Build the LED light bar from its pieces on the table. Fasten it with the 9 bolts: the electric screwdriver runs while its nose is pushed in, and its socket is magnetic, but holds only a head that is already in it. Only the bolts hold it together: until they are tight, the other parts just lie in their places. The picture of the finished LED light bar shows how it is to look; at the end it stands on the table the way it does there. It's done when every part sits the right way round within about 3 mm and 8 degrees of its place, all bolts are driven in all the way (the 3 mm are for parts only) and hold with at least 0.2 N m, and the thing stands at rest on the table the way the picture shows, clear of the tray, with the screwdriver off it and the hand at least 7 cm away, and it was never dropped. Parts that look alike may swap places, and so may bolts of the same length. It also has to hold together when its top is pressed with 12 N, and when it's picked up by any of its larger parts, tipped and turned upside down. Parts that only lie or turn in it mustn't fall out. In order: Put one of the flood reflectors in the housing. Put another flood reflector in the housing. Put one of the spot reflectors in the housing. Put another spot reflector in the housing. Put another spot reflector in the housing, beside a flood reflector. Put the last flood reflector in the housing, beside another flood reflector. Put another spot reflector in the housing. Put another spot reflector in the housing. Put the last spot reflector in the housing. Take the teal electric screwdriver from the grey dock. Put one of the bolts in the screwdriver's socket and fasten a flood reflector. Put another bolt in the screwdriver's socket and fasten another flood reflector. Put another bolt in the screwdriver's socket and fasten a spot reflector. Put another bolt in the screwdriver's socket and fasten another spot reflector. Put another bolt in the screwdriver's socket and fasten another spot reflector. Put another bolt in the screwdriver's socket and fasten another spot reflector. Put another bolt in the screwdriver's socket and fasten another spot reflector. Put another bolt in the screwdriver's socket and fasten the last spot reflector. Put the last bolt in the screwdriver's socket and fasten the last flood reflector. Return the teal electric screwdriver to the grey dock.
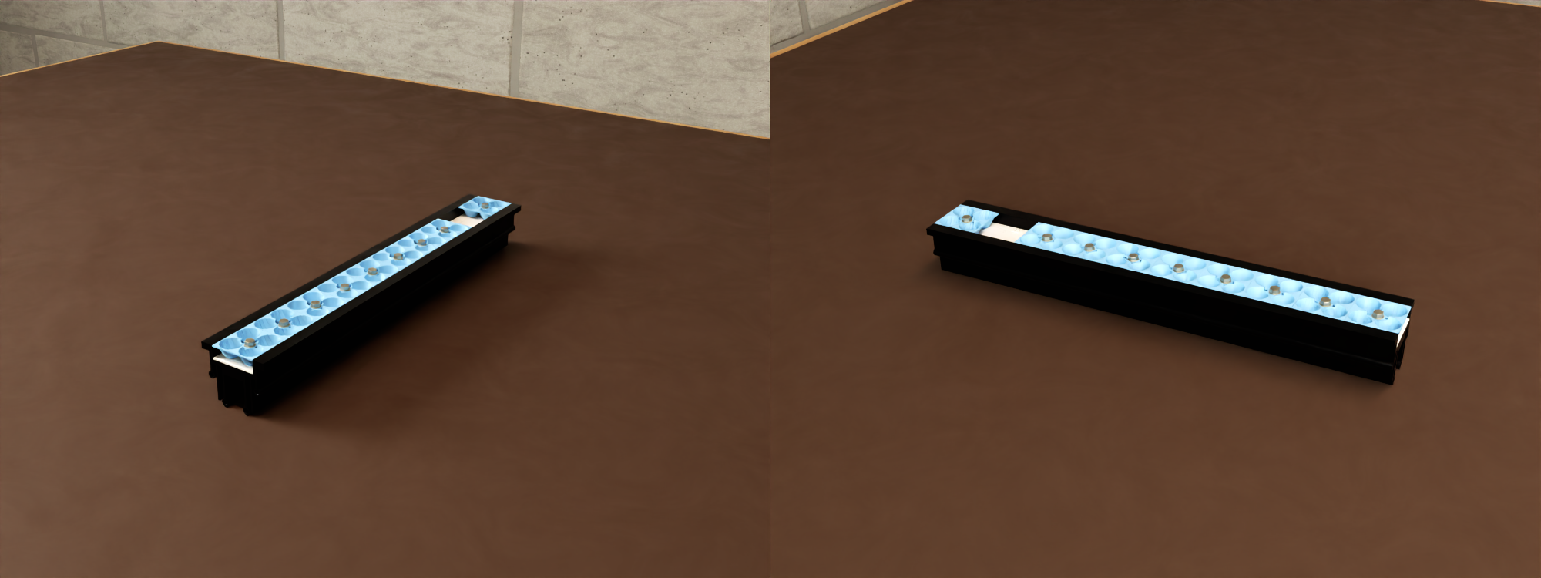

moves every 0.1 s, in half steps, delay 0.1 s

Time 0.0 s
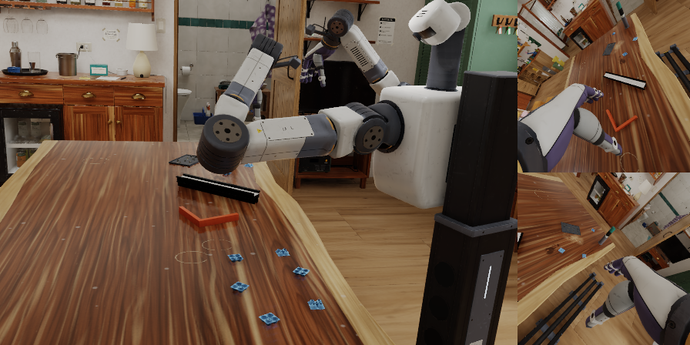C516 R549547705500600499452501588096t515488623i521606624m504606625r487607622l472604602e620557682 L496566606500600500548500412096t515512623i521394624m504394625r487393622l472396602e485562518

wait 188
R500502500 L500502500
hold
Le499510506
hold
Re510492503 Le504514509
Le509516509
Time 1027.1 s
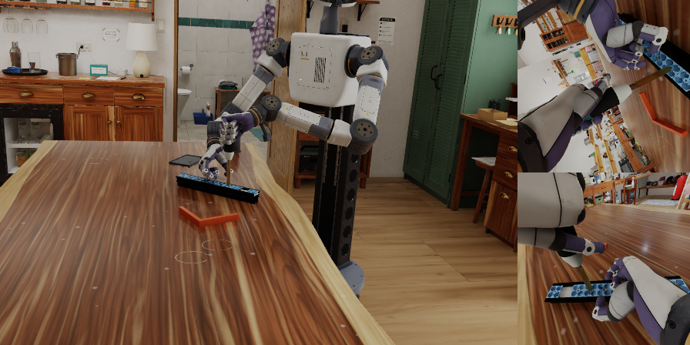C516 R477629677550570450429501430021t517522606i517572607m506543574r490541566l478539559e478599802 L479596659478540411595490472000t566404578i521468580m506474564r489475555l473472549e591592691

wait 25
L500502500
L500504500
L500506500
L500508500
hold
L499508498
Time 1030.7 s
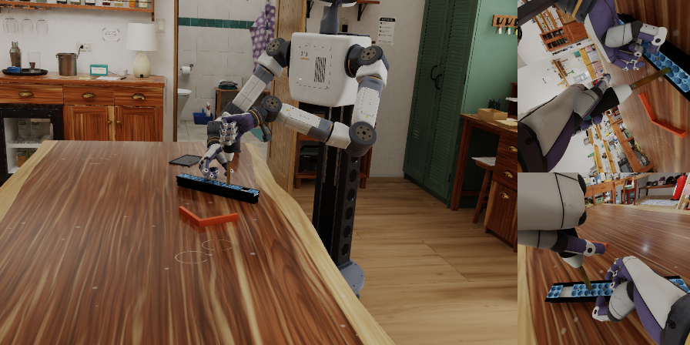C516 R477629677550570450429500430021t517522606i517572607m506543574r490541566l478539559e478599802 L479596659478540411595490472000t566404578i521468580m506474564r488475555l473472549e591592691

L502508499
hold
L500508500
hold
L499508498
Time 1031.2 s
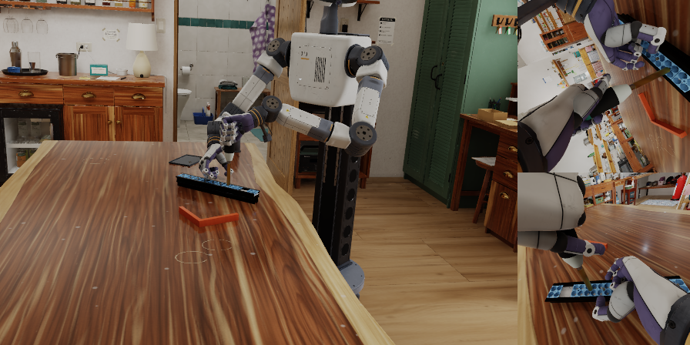C516 R477629677550570450429500430021t517522606i517572607m506543574r490541566l478539559e478599802 L479596659478540411595490472000t566404578i521468580m506474564r488475555l473472549e591592691

hold
L500508500
hold
hold
hold
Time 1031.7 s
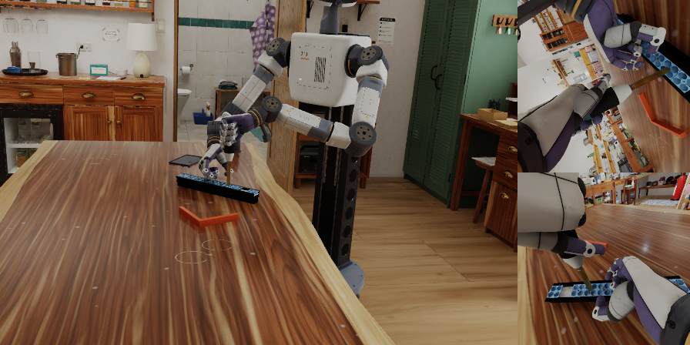C516 R477629677550570450429500430021t517522606i517572607m506543574r490541566l478539559e478599802 L479597659478540411595490472000t566404578i521468580m506474564r488475555l473472549e591592692

L499508498
hold
L500508500
L500508500
hold
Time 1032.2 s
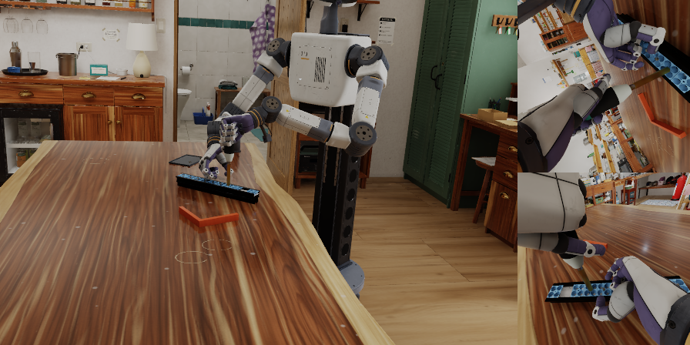C516 R477629677550570450429500430021t517522606i517572607m506543574r490541566l478539559e478599802 L479597659478540411595490472000t566404578i521468580m506474564r488475555l473472549e591593692

hold
hold
L500508500
hold
hold
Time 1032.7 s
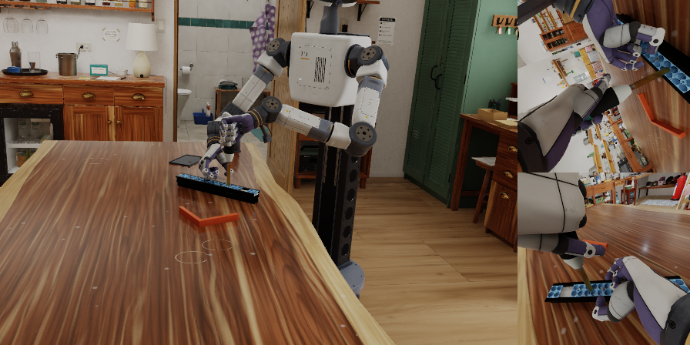C516 R477629677550570450429500430021t517522606i517572607m506543574r490541566l478539559e478599802 L479597659478540411595490472000t566404578i521468580m506474564r488475555l473472549e591593692

L499508498
hold
L500508500
L500508500
hold
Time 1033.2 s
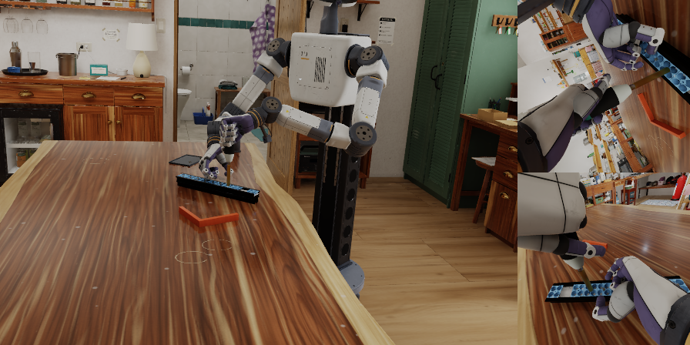C516 R477629677550570450429500430021t517522606i517572607m506543574r490541566l478539559e478599802 L479597659478540411595490472000t566404578i521468580m506474564r488475555l473472549e591593692

hold
hold
L499510498
hold
L500508500
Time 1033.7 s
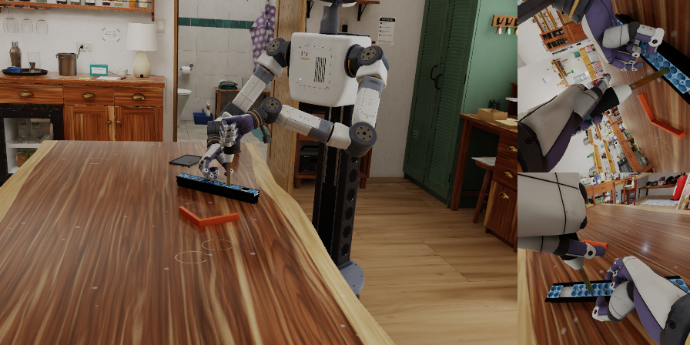C516 R477629677550570450429500430021t517522606i517572607m506543574r490541566l478539559e478599802 L479598659478540411595490472000t566404578i521468580m506474564r488475555l473472549e591593692

hold
hold
hold
hold
hold
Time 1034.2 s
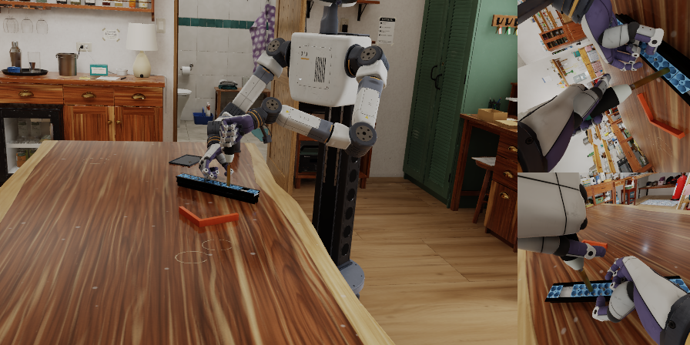C516 R477629677550570450429500430021t517522606i517572607m506543574r490541566l478539559e478599802 L479598659478540411595490472000t566404578i521468580m506474564r488475555l473472549e591593692

hold
Le496522525
hold
hold
hold
